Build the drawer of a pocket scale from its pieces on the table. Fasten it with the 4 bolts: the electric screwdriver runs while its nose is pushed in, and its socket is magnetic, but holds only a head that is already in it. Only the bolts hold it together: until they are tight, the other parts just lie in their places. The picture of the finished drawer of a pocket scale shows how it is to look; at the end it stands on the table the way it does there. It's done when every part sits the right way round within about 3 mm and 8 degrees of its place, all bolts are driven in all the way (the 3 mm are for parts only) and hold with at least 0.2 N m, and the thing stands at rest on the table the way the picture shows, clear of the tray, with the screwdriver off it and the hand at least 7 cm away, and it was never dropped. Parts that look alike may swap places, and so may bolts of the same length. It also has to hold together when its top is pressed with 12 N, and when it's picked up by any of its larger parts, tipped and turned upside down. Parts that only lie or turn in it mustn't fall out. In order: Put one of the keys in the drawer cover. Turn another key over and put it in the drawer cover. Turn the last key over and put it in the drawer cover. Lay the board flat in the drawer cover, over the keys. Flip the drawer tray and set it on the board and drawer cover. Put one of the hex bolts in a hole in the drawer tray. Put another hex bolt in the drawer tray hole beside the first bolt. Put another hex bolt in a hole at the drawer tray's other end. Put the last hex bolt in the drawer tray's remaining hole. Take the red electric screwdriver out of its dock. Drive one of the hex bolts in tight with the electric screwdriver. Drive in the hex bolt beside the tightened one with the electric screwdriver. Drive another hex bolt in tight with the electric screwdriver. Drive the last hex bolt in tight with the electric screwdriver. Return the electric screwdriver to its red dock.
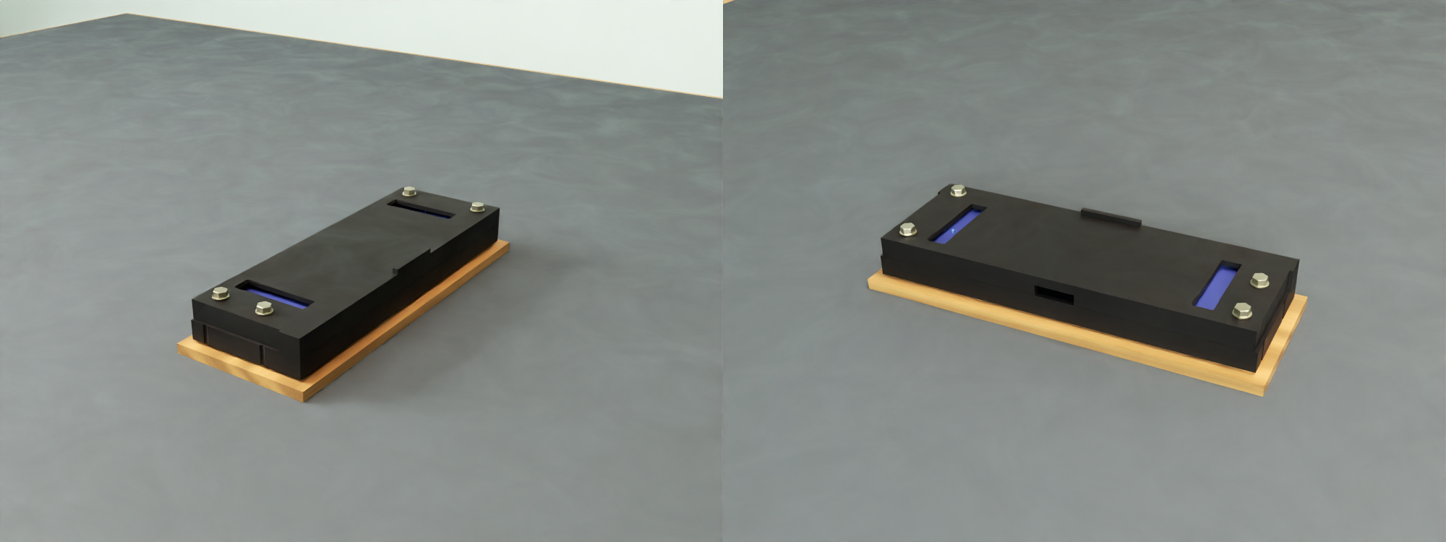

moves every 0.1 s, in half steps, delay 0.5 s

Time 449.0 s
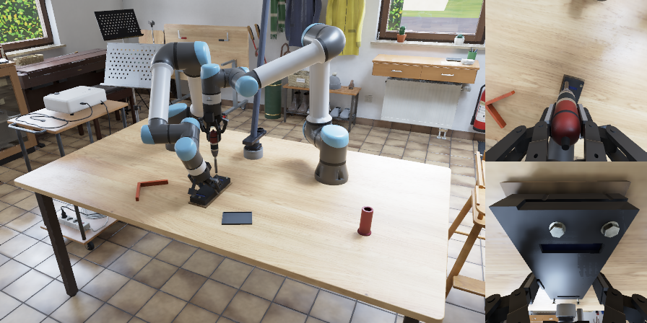C526 R462703593523587545411500545072 L466656619500600500598500480034

L500512500
L500512500
L500512500
L500514500
hold
L499510498
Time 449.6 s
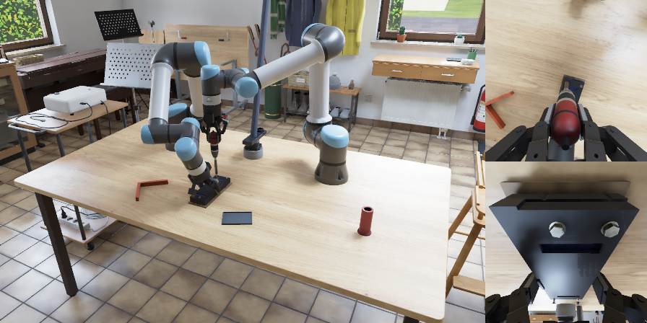C526 R462703593523587545411500545072 L466657619500600500598500480034

hold
L501512502
L500512500
hold
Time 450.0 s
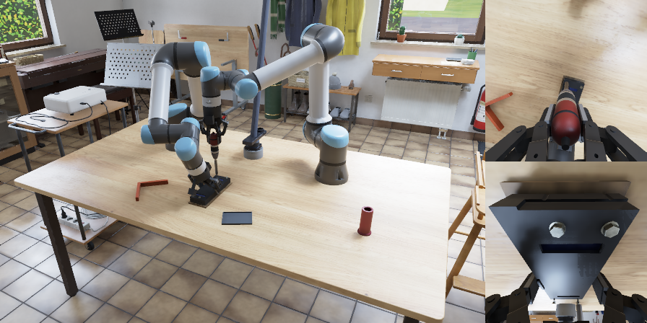C526 R462703593523587545411500545072 L466658619501600500598499480034

L498510501
L498510501
L500512500
hold
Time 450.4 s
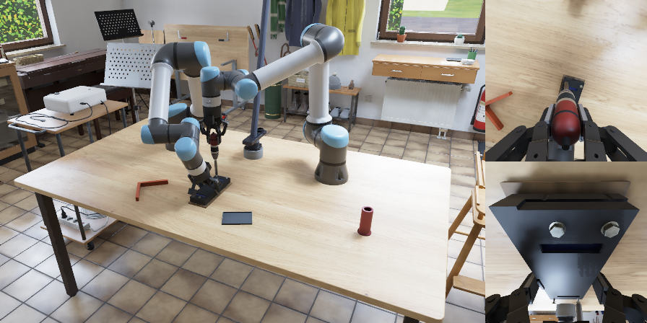C526 R462703593523587545411500545072 L466658618501600499598499480034

hold
hold
L498512501
hold
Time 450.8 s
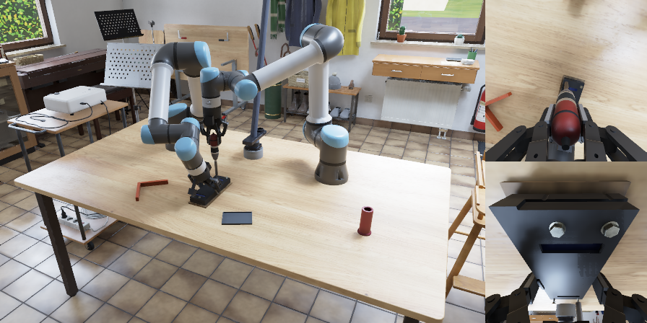C526 R462703593523587544411500545072 L466659618501600500598499480034

hold
hold
hold
L500512500
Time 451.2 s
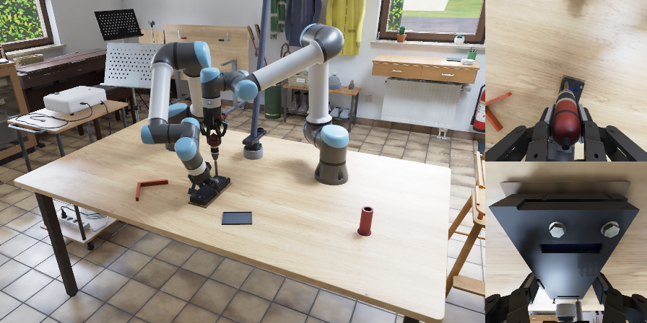C526 R462703593523587544411500545072 L466659618501600500598499480034

hold
hold
hold
L501512502
